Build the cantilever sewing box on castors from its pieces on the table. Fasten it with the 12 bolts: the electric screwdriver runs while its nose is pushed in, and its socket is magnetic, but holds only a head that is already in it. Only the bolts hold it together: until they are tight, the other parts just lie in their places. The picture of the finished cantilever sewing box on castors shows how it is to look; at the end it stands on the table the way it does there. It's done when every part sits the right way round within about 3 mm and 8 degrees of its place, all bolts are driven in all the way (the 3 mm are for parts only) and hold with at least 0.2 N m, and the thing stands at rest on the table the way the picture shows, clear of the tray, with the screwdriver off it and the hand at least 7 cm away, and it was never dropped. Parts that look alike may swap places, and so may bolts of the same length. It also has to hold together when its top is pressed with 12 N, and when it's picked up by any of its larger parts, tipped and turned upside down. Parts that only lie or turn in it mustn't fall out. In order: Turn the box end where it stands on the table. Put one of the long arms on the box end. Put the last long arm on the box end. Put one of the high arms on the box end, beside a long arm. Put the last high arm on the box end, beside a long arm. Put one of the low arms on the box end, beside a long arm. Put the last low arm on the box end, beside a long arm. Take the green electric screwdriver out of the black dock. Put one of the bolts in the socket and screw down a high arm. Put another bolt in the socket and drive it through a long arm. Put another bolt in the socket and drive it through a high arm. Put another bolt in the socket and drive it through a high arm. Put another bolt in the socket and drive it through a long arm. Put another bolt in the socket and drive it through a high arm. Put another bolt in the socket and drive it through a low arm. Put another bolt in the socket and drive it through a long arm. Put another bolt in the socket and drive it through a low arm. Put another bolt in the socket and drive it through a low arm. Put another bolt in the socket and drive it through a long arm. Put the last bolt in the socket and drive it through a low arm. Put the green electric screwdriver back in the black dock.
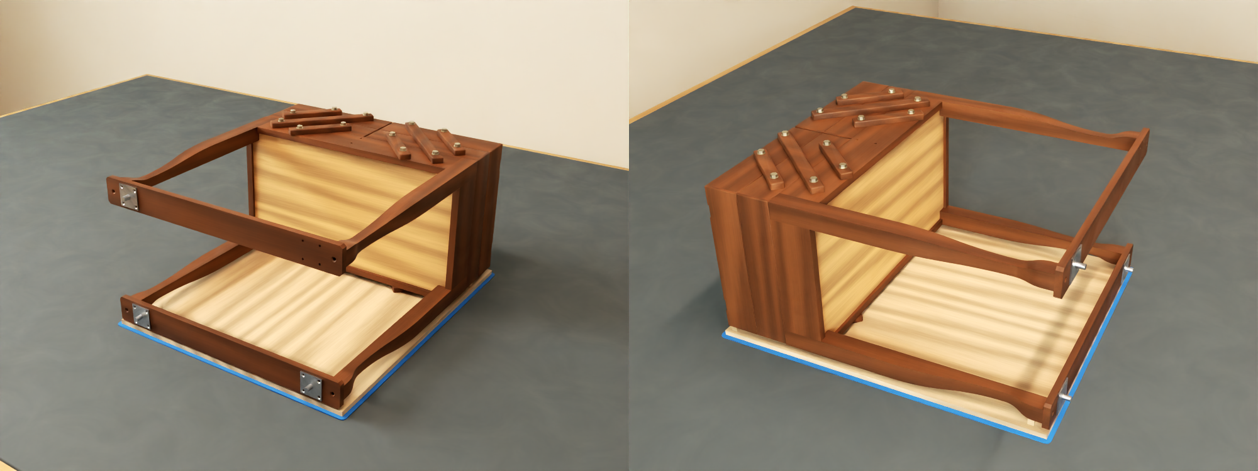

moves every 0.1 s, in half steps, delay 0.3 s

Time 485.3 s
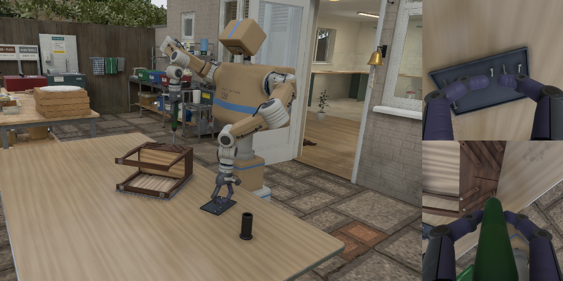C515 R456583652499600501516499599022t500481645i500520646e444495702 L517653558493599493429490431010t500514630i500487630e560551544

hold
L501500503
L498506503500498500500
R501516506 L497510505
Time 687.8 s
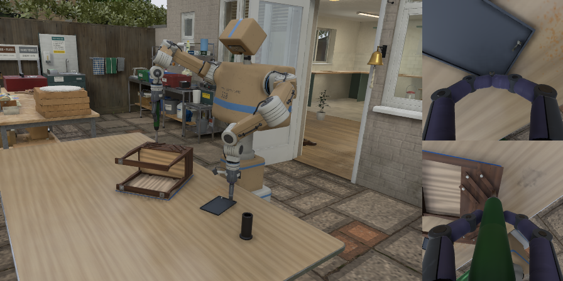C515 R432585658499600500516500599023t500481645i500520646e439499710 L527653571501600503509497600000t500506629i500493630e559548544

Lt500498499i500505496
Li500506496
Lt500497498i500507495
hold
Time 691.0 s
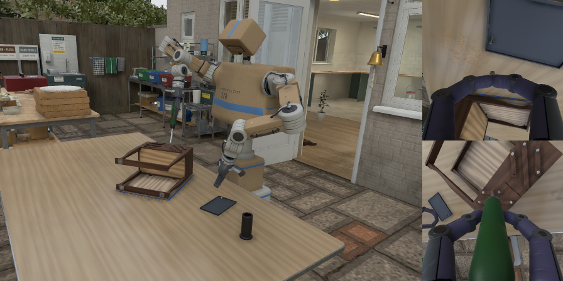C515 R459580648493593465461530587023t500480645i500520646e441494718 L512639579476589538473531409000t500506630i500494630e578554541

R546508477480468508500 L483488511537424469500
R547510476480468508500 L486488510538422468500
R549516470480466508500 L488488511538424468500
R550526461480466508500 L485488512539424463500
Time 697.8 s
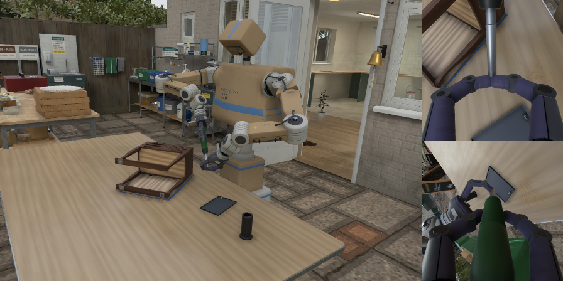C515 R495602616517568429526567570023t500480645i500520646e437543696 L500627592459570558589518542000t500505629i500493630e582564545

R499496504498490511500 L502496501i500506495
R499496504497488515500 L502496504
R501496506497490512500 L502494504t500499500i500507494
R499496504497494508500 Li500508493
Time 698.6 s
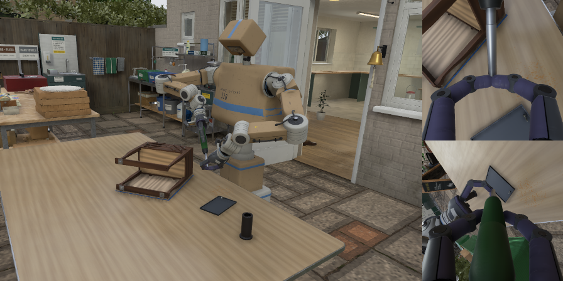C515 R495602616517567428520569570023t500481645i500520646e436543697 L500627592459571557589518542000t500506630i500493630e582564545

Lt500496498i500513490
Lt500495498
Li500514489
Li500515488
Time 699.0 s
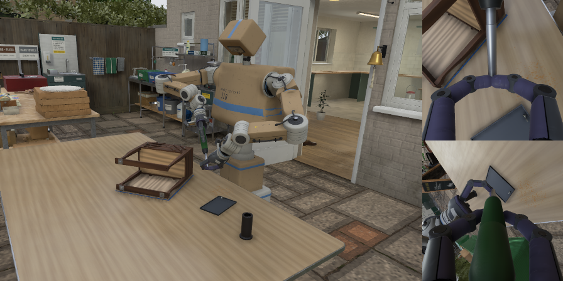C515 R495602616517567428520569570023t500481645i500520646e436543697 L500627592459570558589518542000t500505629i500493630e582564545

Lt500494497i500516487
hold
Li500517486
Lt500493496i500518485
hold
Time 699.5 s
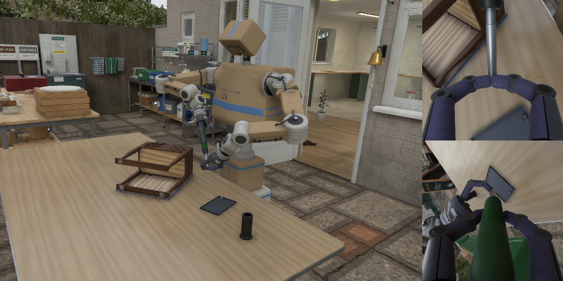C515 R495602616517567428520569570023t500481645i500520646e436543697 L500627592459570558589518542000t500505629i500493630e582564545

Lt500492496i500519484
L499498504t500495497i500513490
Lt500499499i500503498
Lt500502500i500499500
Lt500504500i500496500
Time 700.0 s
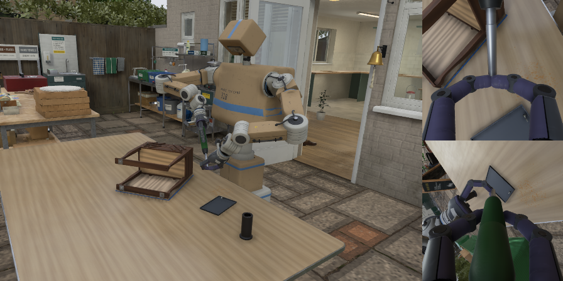C515 R495602616517567428520569570023t500481645i500520646e436543697 L500627592459570558589518542000t500505629i500493630e582564545

Lt500507501i500493500
Lt500507501i500493500
Lt500506500i500496500
Lt500502500i500499500
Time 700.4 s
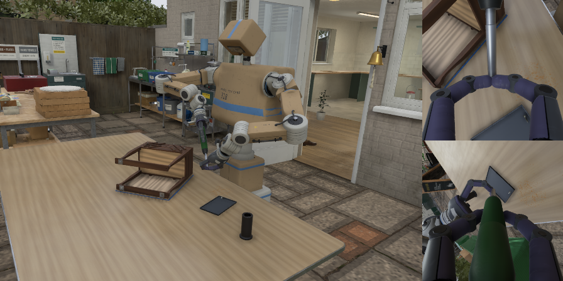C515 R495602616517568428520569570022t500481645i500520646e436543697 L500627592459570558589518542000t500508629i500491630e582564545

L503498499
R499494504 L508502488494504501500
R499492509 L511508483488514507500
R500490512 L511510490477528513500
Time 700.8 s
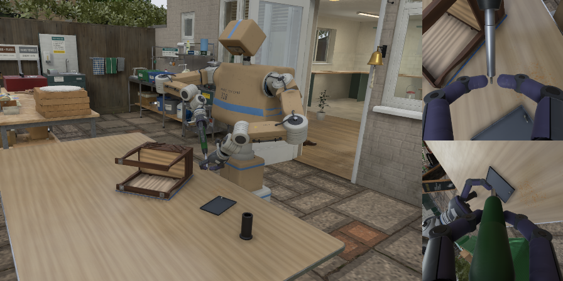C515 R495602616517568428520569570022t500481645i500520646e437543697 L500627592459570558589518542011t500514630i500486630e582564545

R497486515 L509510501466542519500
R496480521 L510512507460550521500
R492474526502500501500 L510512507460552521500
R487468527506500502500 L514514504461554520500
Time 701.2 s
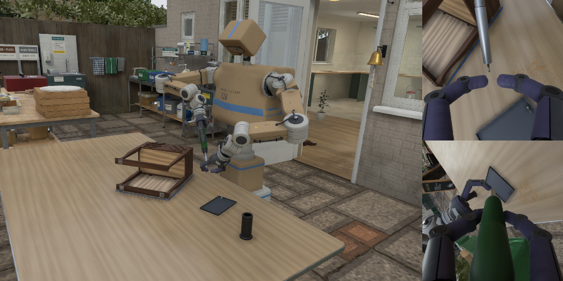C515 R495601617517568428520569570022t500481645i500520646e436542698 L502629589461574555592528527011t500514630i500487630e581563544

R480460527511500502500 L514514500462554518500
R469454530517500504500 L515514495463556516500
R459448533523502505500 L514512497463556516500
R453444536527502506500 L517514497465558513500
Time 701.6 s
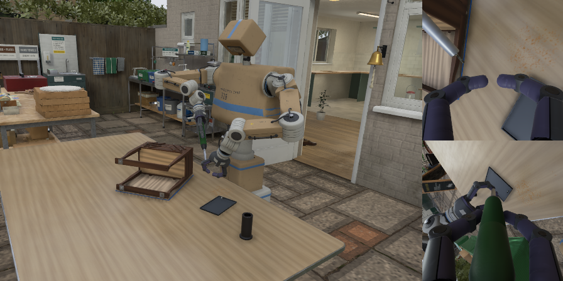C515 R493596622516570430520567571022t500481645i500520646e434533700 L505633589469583546588543481011t500514630i500487630e577561544

R451440538529502507500 L515516495466560511500
R449438538529500507500 L515518495467562510500
R444444538529500507500 L513516494468560508500e466490504
R438458540532502506500 L514516497471562505500
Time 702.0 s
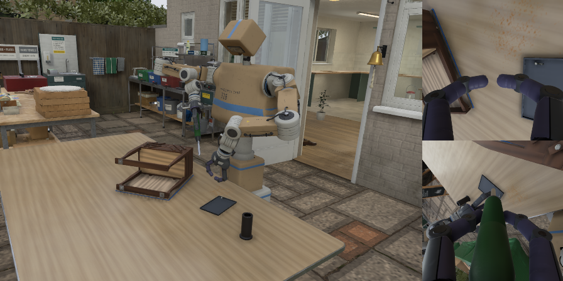C515 R484586629513580442518556581022t500481645i500520646e435515704 L508636588476591535566542437010t500514630i500487630e572560544

R435476544532502506500 L515516495473562504500
R430486545532502506500e511470512 L515516495475564502500
R430490545531502508500 L515516495476564501500
R433490544531502508500e518466498 L512514496475564498500
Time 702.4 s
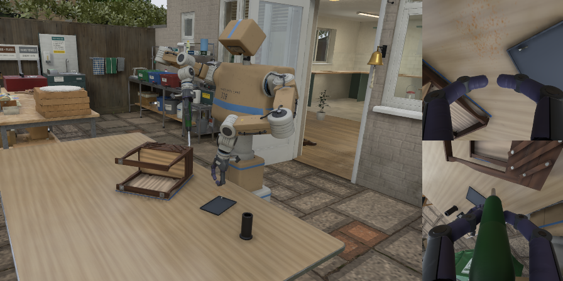C515 R472577637509591460516538591022t500481645i500520646e437504710 L511641586485596524528528408010t500514630i500487630e566559545

R436490547533502508500e525456490 L512514496476564496500
R438490548531500508500e533450486 L511512498479566496500e448482514
R442492545526500508500e531454485 L511514498482562495500
R453500536518502505500e522470488 L508518498484550495500
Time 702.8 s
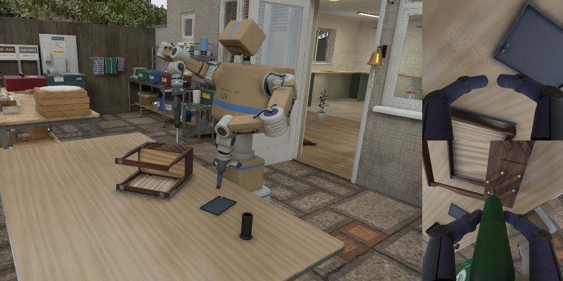C515 R457576646504598481516518597022t500481645i500519646e440497711 L514645585493599513484511402010t500514630i500487630e558558547

R465508527512502503500 L507522500489536495500
R479512522t500527486 L504524501492518497500
R490508515 L504522501
hold
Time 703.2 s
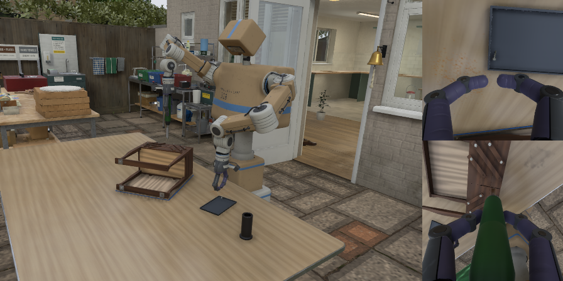C515 R446576655501600498516502599022t500481645i500519646e445491710 L516649583499600502446501416010t500514630i500487630e551557550

L503502502
L502498501
R502496501
hold
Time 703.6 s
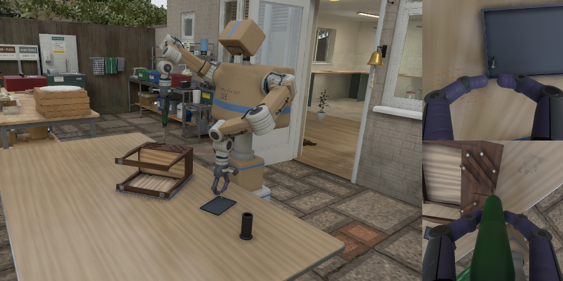C515 R443578657500600499516501599022t500481645i500519646e444492711 L516652583500600500442500418010t500514630i500487630e551559551

hold
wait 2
R502496501
R499496502
R497496501
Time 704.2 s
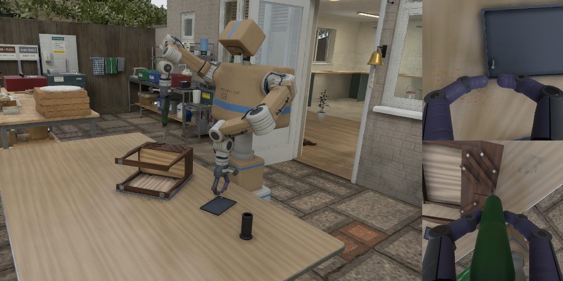C515 R443578657500600499516501599022t500481645i500519646e444492711 L516653583500600500442500418010t500514630i500487630e551559551

R497498501
R498500499
R500502500
R502502501
R503500502
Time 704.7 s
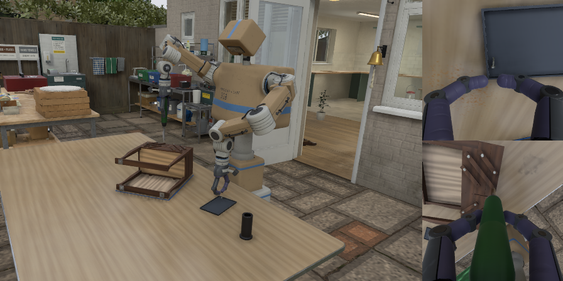C515 R443579657500600499516501599022t500481645i500519646e444492710 L516653583500600500443500418010t500514630i500487630e551559551

R503500502
R503502502
R503502502
R503502502t500526487
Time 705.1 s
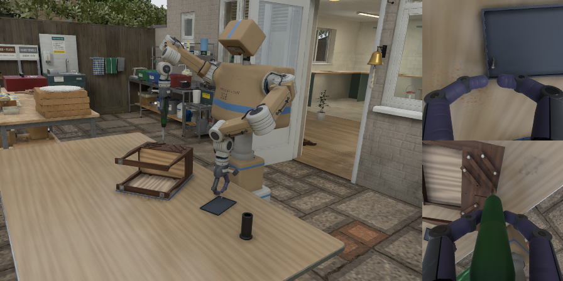C515 R442580657500600499516501599022t500481645i500519646e443493710 L516653583500600500442500418010t500514630i500487630e551559551

hold
hold
hold
hold
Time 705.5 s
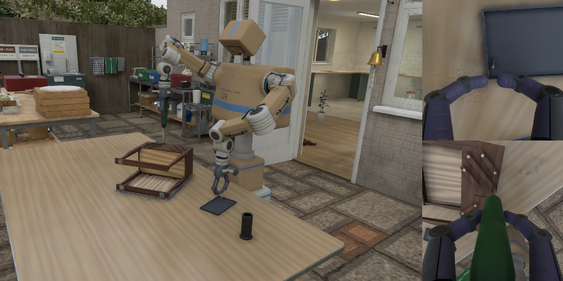C515 R443580657500600499516501599022t500481645i500519646e443493710 L516653583500600500442500418010t500514630i500487630e551559551

hold
hold
hold
hold
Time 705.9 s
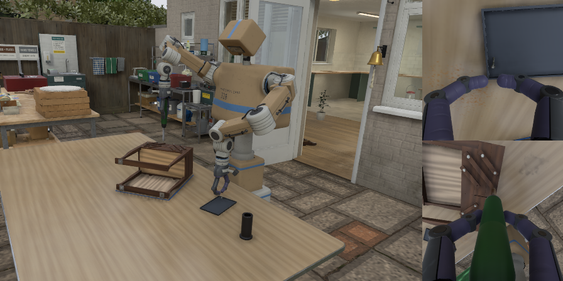C515 R443580657500600499516501599022t500481645i500519646e443493710 L516653583500600500442500418010t500514630i500487630e551559551

hold
hold
hold
R502498501
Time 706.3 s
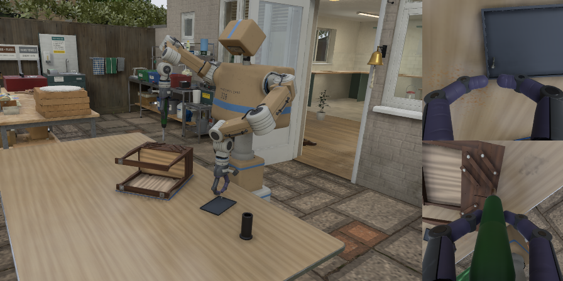C515 R443580657500600499516501599022t500481645i500519646e443493710 L516653583500600500442500418010t500514630i500487630e551559551

R502494501
R502492501
hold
R503492502
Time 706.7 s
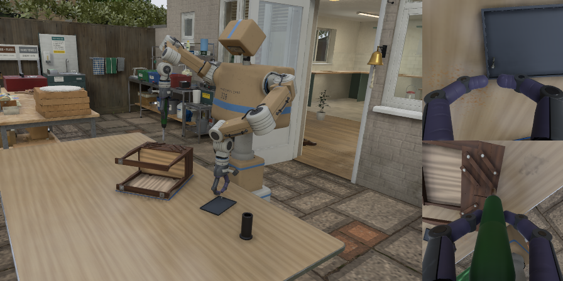C515 R443580657500600499516501599022t500481645i500520646e443493710 L516653583500600500442500418010t500514630i500487630e551559551

hold
R503496502
R502500501
R502502501
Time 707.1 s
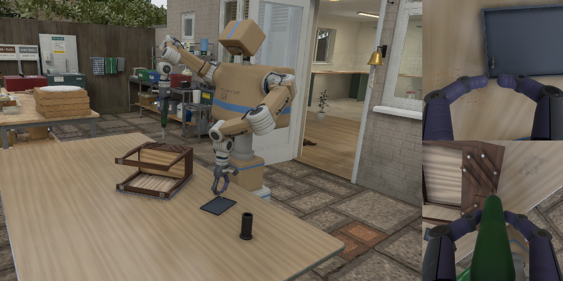C515 R443580657500600499516501599022t500481645i500519646e443493710 L516653583500600500443500418010t500514630i500487630e551559551

hold
R503500502
R503502502
hold
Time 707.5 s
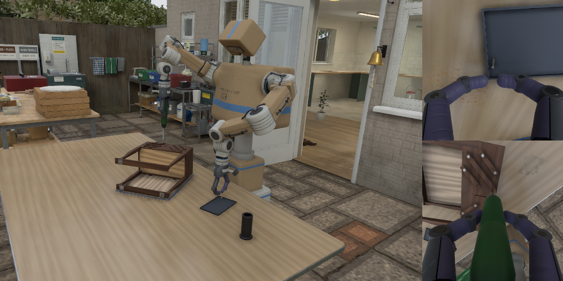C515 R442580657500600499516501599022t500481645i500519646e443493710 L516653583500600500443500418010t500514630i500487630e551559551

hold
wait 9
R501496503
R501492503
hold
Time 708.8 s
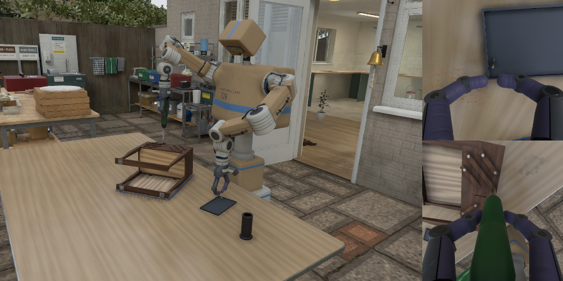C515 R443580657500600499516501599022t500481645i500519646e443493710 L516653583500600500442500418010t500514630i500487630e551559551

R503492502
hold
hold
R503498502
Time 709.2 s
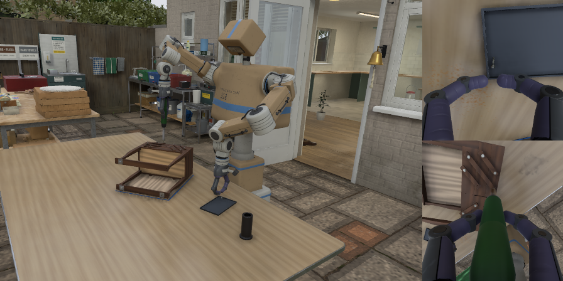C515 R442580657500600499516501599022t500481645i500519646e443493710 L516653583500600500443500418010t500514630i500487630e551559551

R503500502
R503500502
R502500501
R502500501
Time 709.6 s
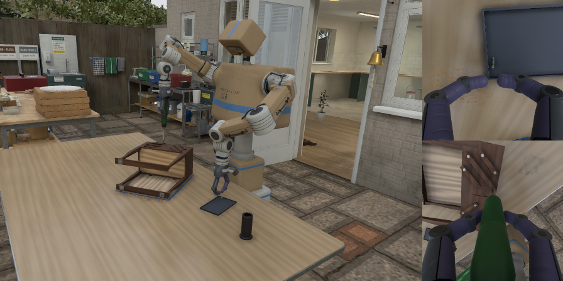C515 R443580657500600499516501599022t500481645i500519646e443493710 L516653583500600500442500418010t500514630i500487630e551559551

R502500501
hold
hold
hold
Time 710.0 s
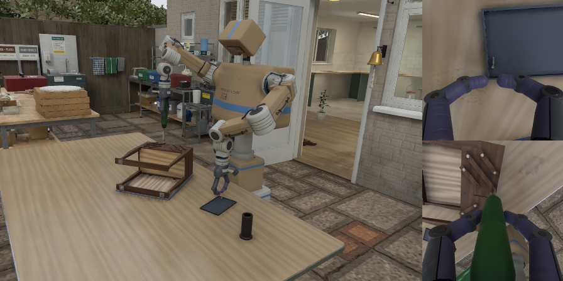C515 R443581657500600499516501599022t500481645i500519646e443493710 L516653583500600500443500418010t500514630i500487630e551559551

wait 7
R503502502
R503510502
R501516503
R501516503
R502516504
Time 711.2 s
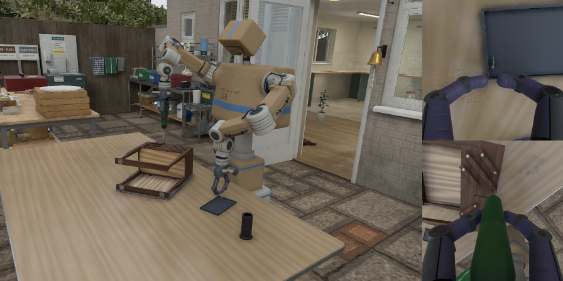C515 R443582657500600499516501599022t500481645i500520646e443494710 L516653583500600500442500418010t500514630i500487630e551559551

R502514504
hold
R501516503
hold
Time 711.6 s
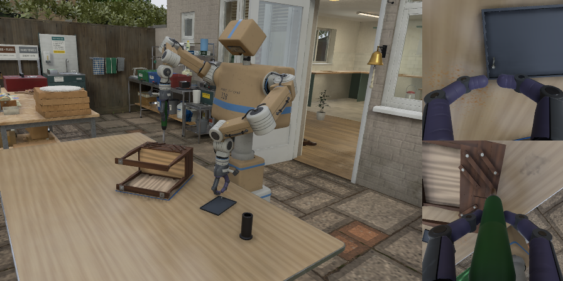C515 R443583657500600499516501599022t500481645i500520646e442495709 L516653583500600500442500418010t500514630i500487630e551559551

hold
R501514506500500500500
hold
Re482532498
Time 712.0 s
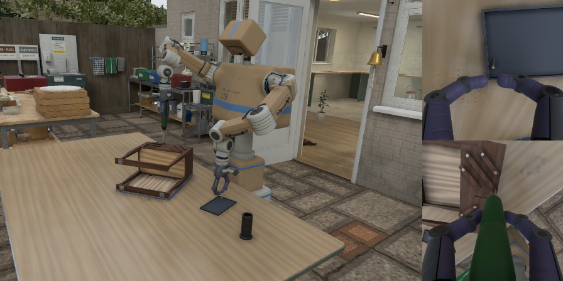C515 R443583656500600499516501599022t500481645i500520646e442495709 L516653583500600500442500418010t500514630i500487630e551559551

R499516504
hold
R501516506
hold
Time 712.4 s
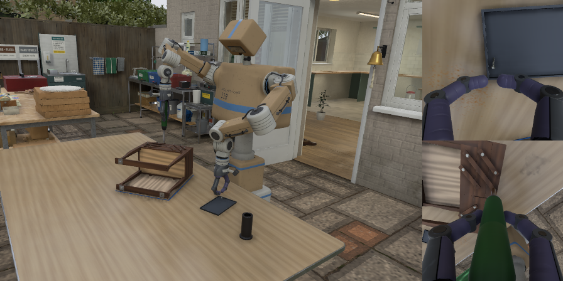C515 R443584656499600499516501599022t500481645i500520646e440498709 L516653583500600500442500418010t500514630i500487630e551559551

hold
R499516504
hold
hold
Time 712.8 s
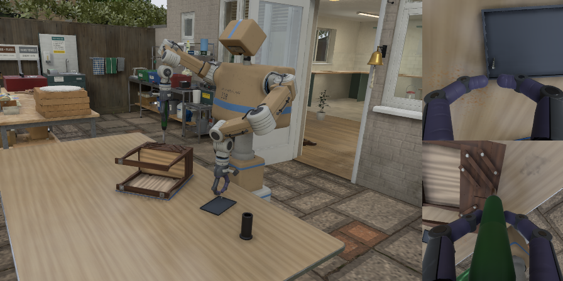C515 R443584656499600499516501599022t500481645i500520646e440498709 L516653583500600500442500418010t500514630i500487630e551559551

R501516506
hold
hold
R499516504t500525488i500461479
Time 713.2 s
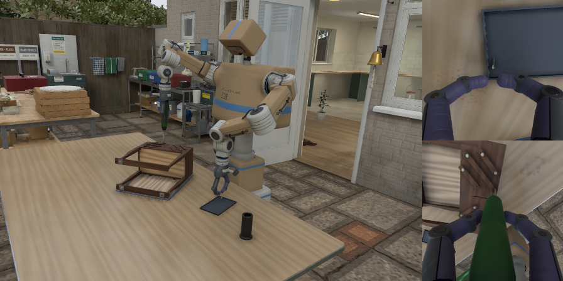C515 R443584656499600499516501599022t500481645i500520646e440498709 L516653583500600500442500418010t500514630i500487630e551559551

Rt500519492i500469486
Rt500513495i500477491
R501512506t500509497i500482494
R501506506t500507498i500486496e503498499
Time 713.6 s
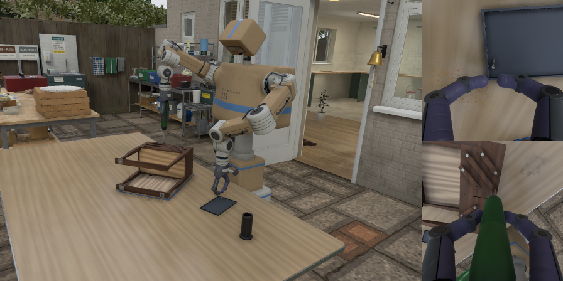C515 R443584656500600499516501599022t500481645i500520646e440498709 L516653583500600500442500418010t500514630i500487630e551559551

R501498506t500505499i500489497
R502490504t500504499i500491498e510484499
R503488502t500504499i500493498
R503494502498500499500t500503499
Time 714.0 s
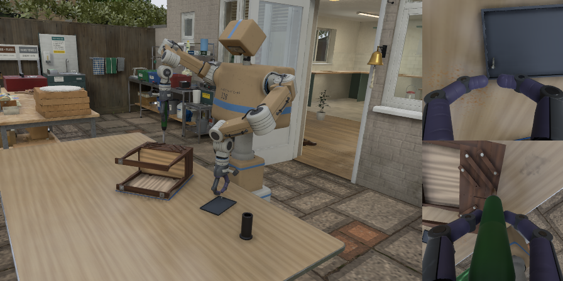C515 R443584657500600499516501599024t500480645i500520646e441497709 L516653583500600500443500418010t500514630i500487630e551559551

R502496501499500497500i500494498
R502498501t500503499i500495499
R502500501501500498500
Rt500503499
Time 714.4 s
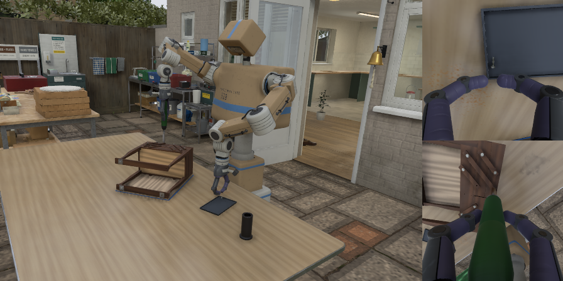C515 R443583657500600499516501599025t500479646i500520646e442495710 L516653583500600500443500418010t500514630i500487630e551559551

hold
Ri500496499
hold
hold
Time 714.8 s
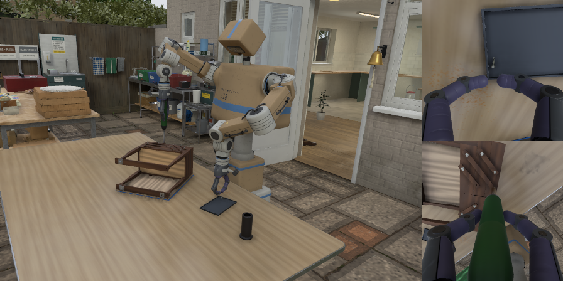C515 R443583657501600499517500599025t500478646i500520647e442495709 L516653583500600500442500418010t500514630i500487630e551559551

hold
hold
hold
hold
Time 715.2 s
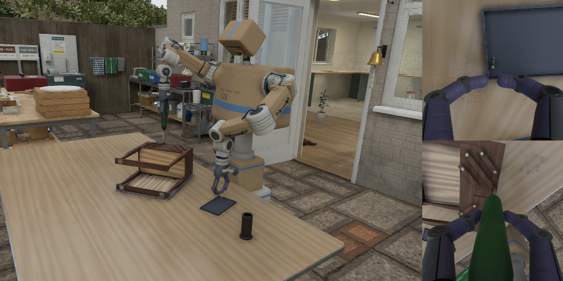C515 R443583657501600499516500599025t500478646i500520647e442495709 L516653583500600500443500418010t500514630i500487630e551559551

R502502501t500501500i500498500
Rt500500501i500499500
Rt500498500i500502500
R502500504t500496500i500504500
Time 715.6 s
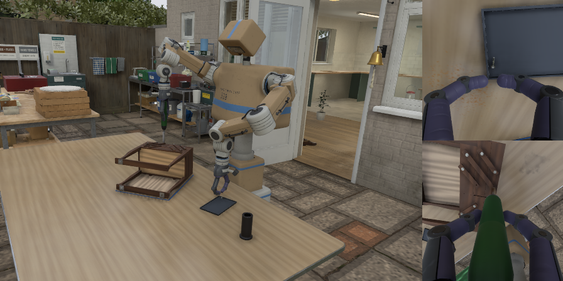C515 R443583656501600499516500599026t500478646i500521647e442496709 L516653583500600500442500418010t500514630i500487630e551559551

hold
Ri500503500
Ri500502500
hold
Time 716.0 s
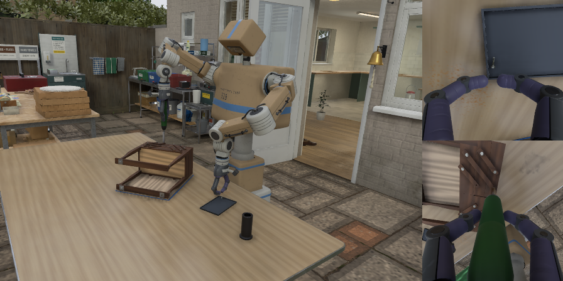C515 R443583657501600499516500599032t500475646i500524647e442496709 L516653583500600500442500418010t500514630i500487630e551559551

hold
R499500502501500503500
R498500503501500506500
R498500503501500506500t500499500
